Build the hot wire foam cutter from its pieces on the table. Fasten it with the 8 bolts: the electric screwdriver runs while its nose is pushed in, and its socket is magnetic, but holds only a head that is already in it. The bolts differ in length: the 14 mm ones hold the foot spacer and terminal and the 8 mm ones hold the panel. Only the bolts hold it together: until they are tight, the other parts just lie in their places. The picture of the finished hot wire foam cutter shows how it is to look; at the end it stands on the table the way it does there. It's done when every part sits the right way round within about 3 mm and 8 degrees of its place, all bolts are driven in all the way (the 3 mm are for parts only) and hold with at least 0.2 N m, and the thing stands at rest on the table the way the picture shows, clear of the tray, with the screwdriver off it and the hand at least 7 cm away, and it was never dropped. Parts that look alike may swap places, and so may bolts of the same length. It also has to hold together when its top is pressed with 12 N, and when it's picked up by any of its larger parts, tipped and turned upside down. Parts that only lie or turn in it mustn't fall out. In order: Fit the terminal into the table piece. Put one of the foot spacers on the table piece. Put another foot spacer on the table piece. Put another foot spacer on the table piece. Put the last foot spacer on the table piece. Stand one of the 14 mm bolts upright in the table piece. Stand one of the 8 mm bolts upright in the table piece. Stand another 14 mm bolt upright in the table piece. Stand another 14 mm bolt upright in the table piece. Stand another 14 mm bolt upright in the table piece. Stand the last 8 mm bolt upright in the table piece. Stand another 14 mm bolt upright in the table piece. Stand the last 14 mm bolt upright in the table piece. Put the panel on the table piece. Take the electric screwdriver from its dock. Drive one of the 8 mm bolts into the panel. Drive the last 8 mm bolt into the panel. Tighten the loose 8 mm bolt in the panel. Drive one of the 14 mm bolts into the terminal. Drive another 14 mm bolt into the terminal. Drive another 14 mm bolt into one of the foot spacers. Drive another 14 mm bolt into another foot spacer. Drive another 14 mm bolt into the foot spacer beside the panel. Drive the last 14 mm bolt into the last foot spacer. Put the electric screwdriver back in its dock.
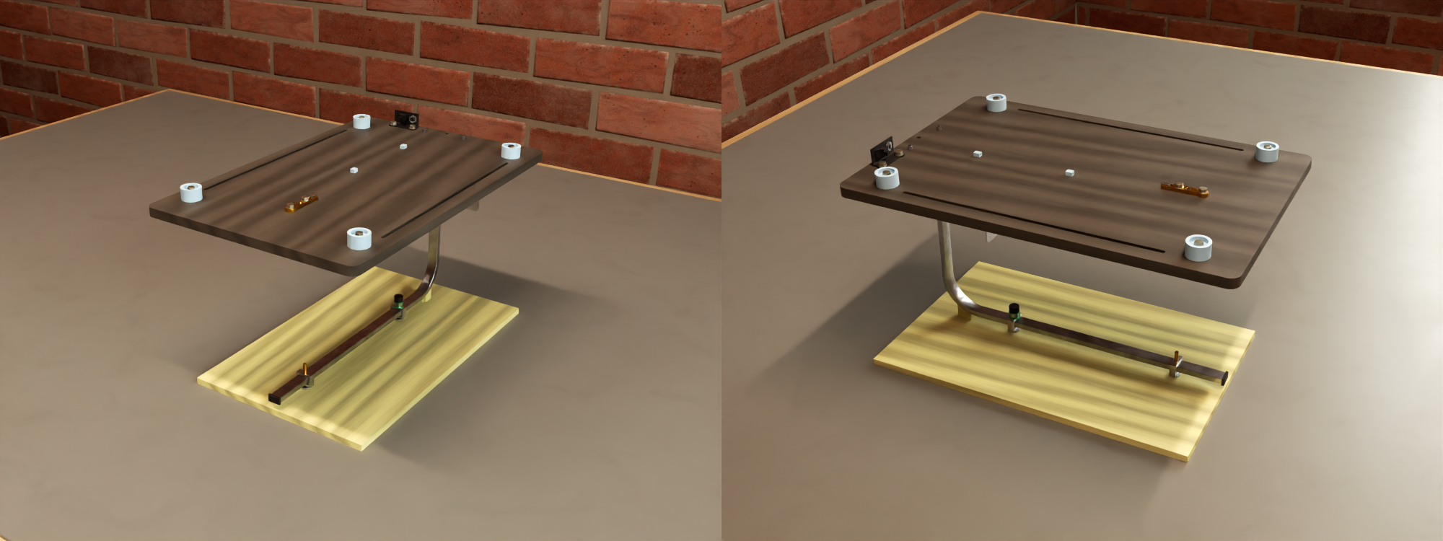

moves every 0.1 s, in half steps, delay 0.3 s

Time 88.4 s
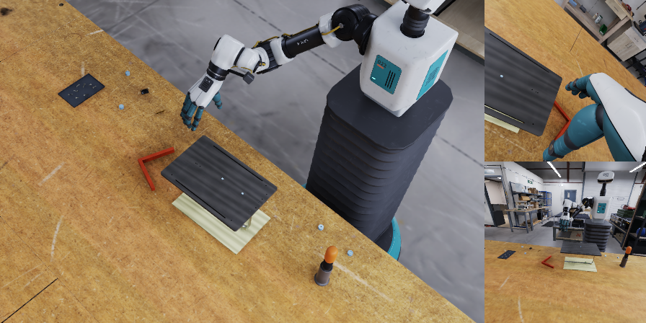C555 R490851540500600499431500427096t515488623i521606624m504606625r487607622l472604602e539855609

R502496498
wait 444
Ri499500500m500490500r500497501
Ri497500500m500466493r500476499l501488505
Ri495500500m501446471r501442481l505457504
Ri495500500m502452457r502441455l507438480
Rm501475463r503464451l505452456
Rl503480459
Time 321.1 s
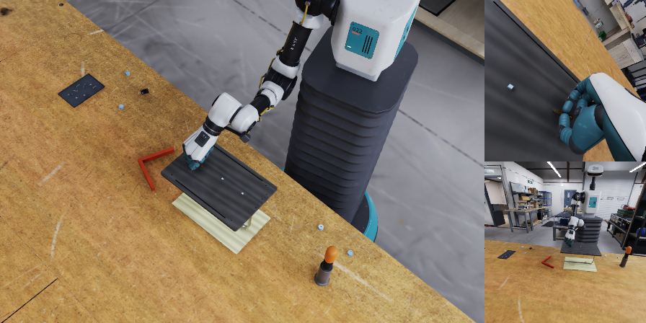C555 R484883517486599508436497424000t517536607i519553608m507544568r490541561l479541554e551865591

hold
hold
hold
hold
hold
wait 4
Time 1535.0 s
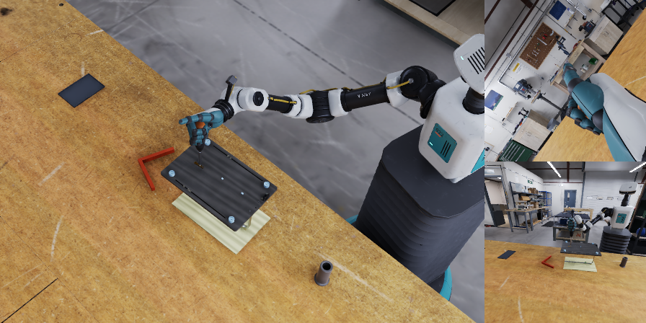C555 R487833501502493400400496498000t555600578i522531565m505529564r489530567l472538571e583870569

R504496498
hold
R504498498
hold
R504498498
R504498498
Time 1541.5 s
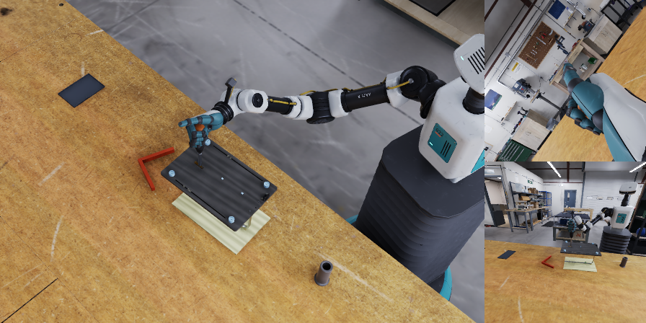C555 R487835500502493400400497498000t555600578i522531565m505529564r489530567l472538571e584871569

hold
R502496498
R502496498
hold
hold
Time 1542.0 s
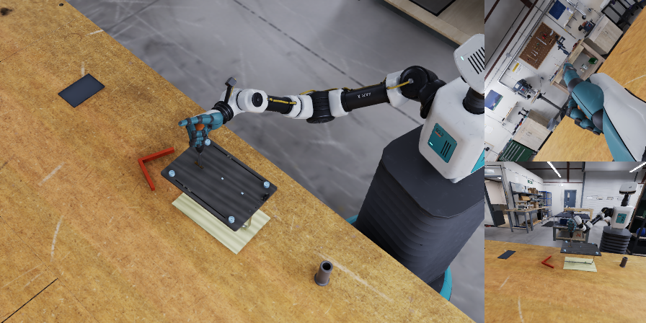C555 R487835501502493400400497498000t554600578i522531565m505529564r489530567l472538571e584871569

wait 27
R506500497
R508502497
hold
R504504498
hold
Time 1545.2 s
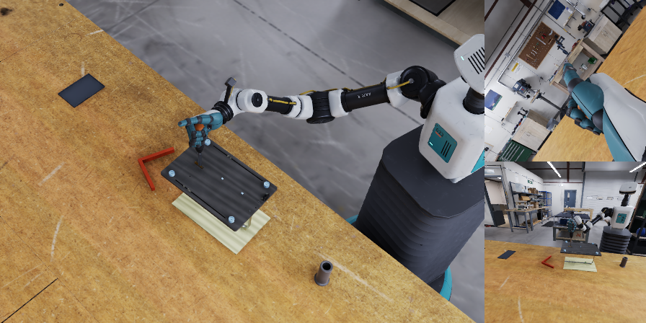C555 R487835501502493400400497498000t554600578i522531565m505529564r489530567l472538571e583871569

hold
R504504498
hold
hold
hold
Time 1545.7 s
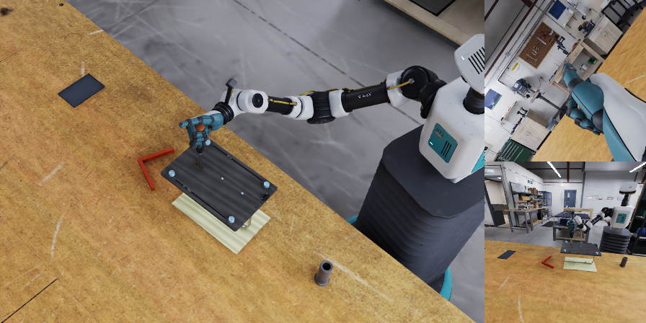C555 R487836500502494400400496498000t554600578i522531565m505529564r489530567l472538571e584871569

R502504498
hold
hold
hold
R502504500
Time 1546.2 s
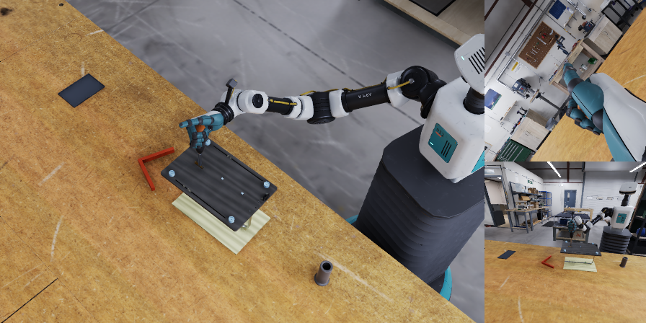C555 R487836500502494400400496498000t554600578i522531565m505529564r489530567l472538571e584871569

hold
hold
hold
R504504500
hold
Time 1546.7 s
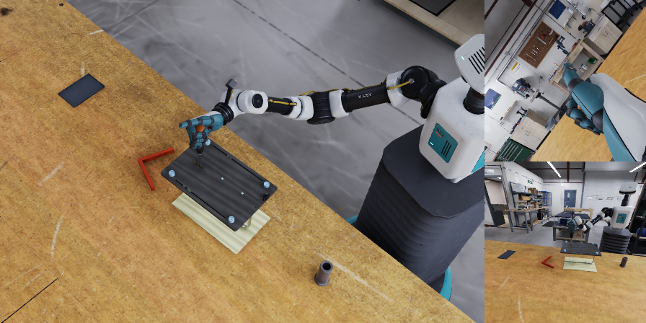C555 R487837500502494400400496498000t554600578i522531565m505529564r489530567l472538571e584871569

hold
hold
hold
hold
hold
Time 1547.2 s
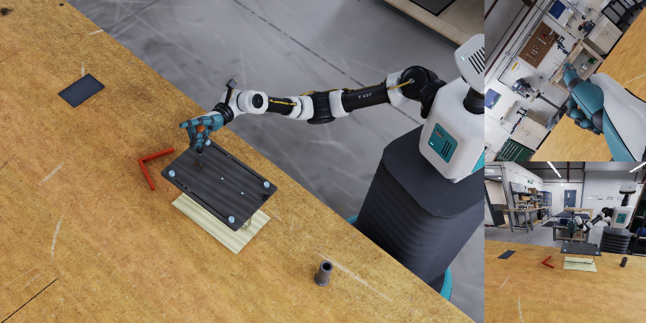C555 R487837500502494400400496498000t554600578i522531565m505529564r489530567l472538571e584871569

hold
hold
R502504500
hold
hold
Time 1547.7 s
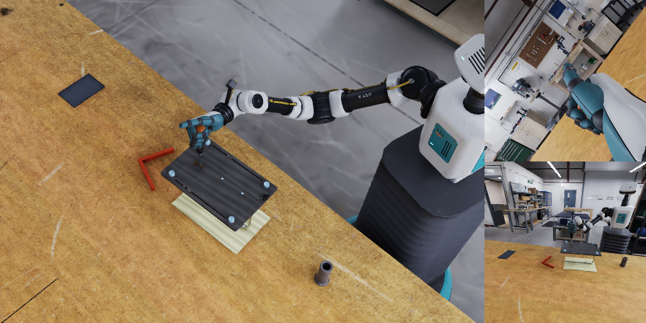C555 R487837500502494400400496498000t554600578i522531565m505529564r489530567l472538571e584871569

hold
R504504498
hold
hold
R502504500
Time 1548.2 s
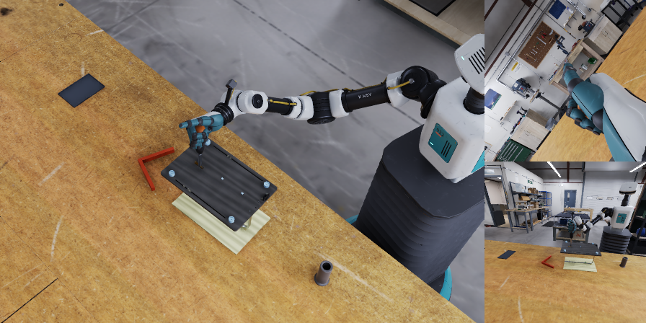C555 R487837500502494400400496498000t554600578i522531565m505529564r489530567l472538571e584871569

hold
R502504500
hold
hold
R504504500
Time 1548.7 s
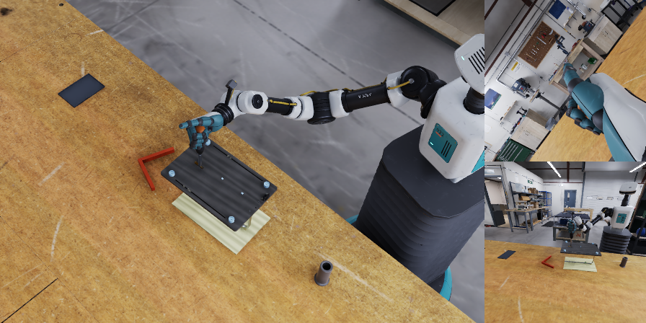C555 R487837500502494400400496498000t554600578i522531565m505529564r489530567l472538571e584871569

hold
hold
R502504498
hold
hold
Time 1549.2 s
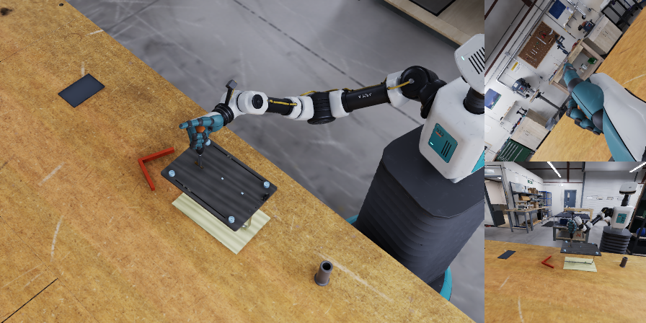C555 R487837500502494400400496498000t554600578i522531565m505529564r489530567l472538571e584872569

R502504500r500502495l500500498
Rt502499500
R504506500
hold
hold
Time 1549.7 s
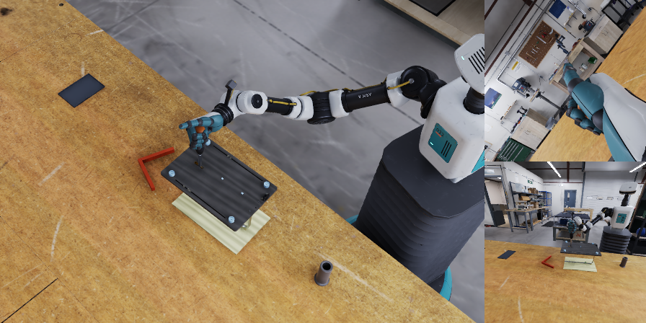C555 R487838500503494400400496498000t554600578i522531565m505528563r489530566l472538571e584871569

R502504500
hold
hold
hold
hold
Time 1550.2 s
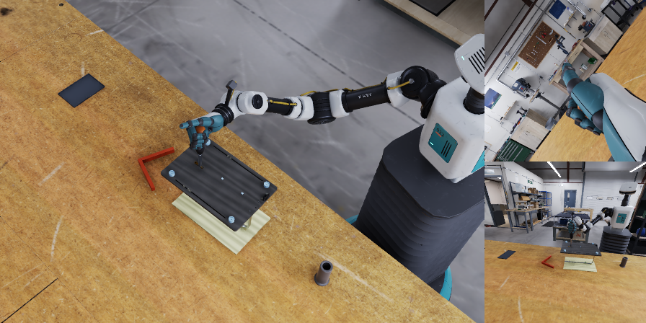C555 R487838500502494400400496498000t556599578i522531565m505528563r489530566l472538571e584872569

R502506500
hold
hold
hold
hold
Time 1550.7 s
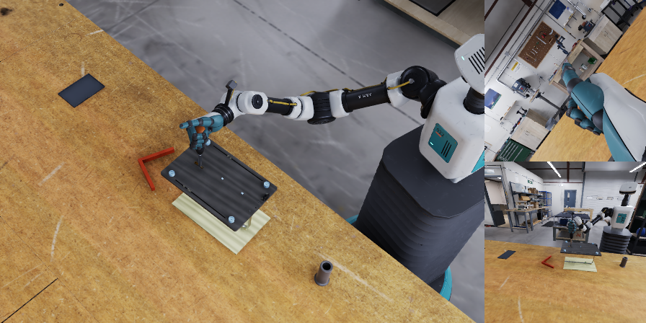C555 R487838500502494400400496498000t556599578i522531565m505528563r489530566l472538571e584872569

hold
hold
hold
hold
R504502500
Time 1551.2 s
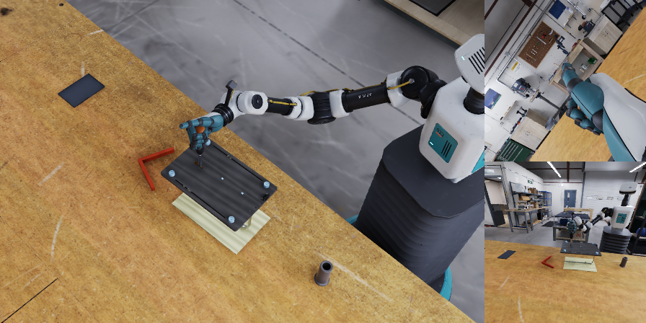C555 R487838500502494400400496498000t556599578i522531565m505528563r489530566l472538571e584872569

R504498500
R504494502498498498500
R504492502498496498500
R504492504498496500500
hold
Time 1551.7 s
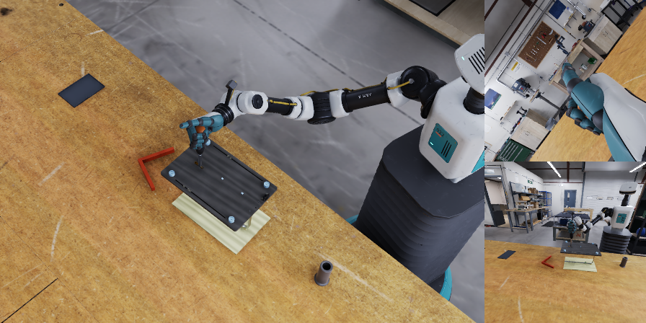C555 R487838500502494400400496498000t556599578i522531565m505528563r489530566l472538571e584872569

Rt499501500
hold
Rt498501500
hold
hold
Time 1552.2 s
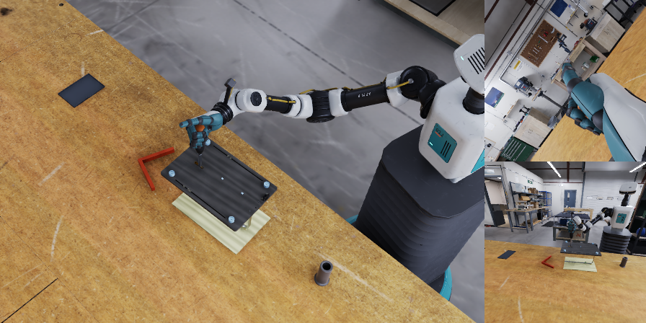C555 R487837501504493400400496496000t556599578i522531565m505528563r489530566l472538571e584871570

hold
R502494500
hold
R504492502
hold
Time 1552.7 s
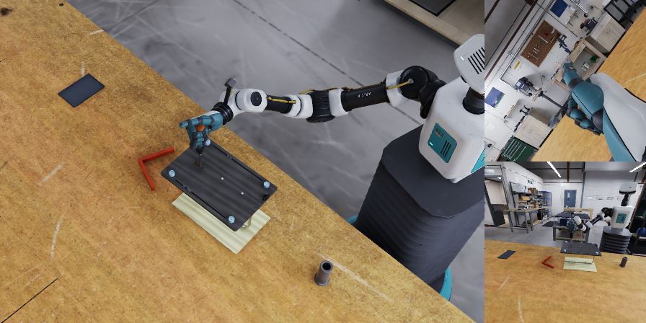C555 R487837501504493400400496496000t555600578i522531565m505528563r489530566l472538571e584871570

hold
R506490501
hold
R504488500
hold
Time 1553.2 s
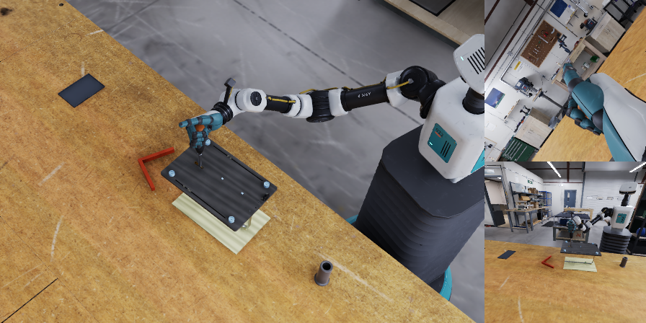C555 R487837501504492400400497496000t555600578i522531565m505528563r489530566l472538571e584871570

hold
hold
R504494498502500500500
hold
hold
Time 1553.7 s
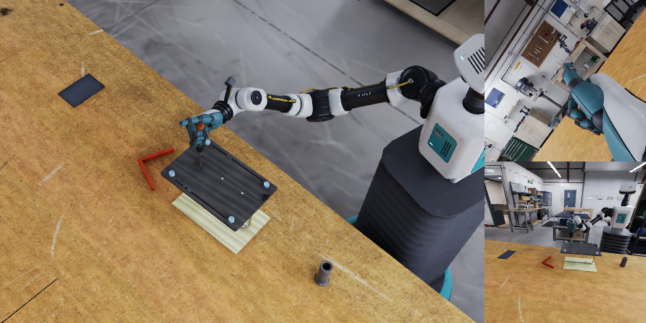C555 R487836501504492400400496496000t555600578i522531565m505529563r489530566l472538571e583870570

R504494500
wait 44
R504492500
R504488500
R504484500
R504482500
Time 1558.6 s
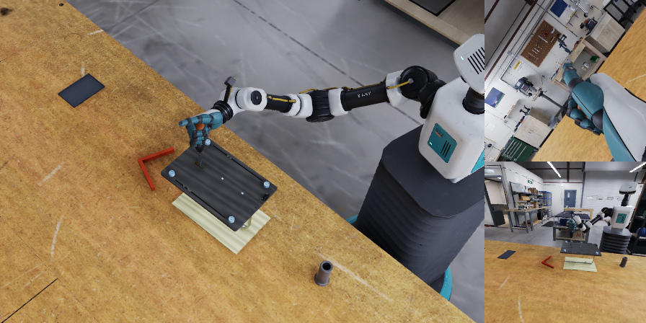C555 R487835501504493400400497496000t555600578i522531565m505529563r489530566l472538571e583870570

R494470485500502500500
R480458464500504500500
R468462441500504500500
R458482426500504500500
R462502430
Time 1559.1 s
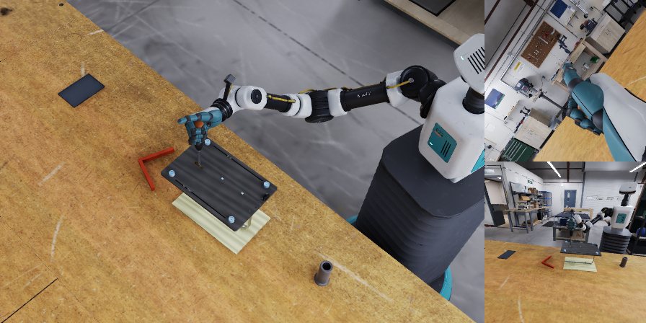C555 R486831500504492400400496497000t555600578i522531565m505529563r489530566l472538571e582869569

R472516445502502500500
R484520463504502500500
R492518477
R499514486
R501510494502500500500
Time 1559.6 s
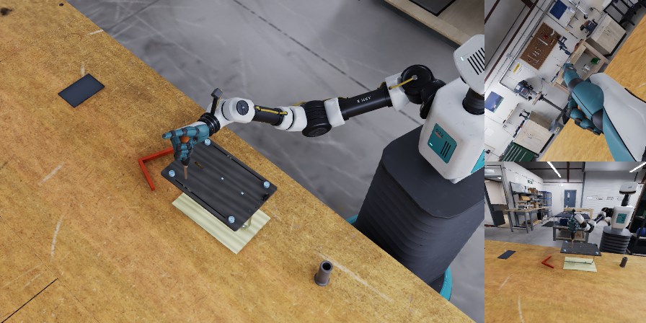C555 R477831484502492400400497498000t555600578i522531565m505528563r489530566l472538571e577862550

R504504498
hold
R504496500
hold
hold
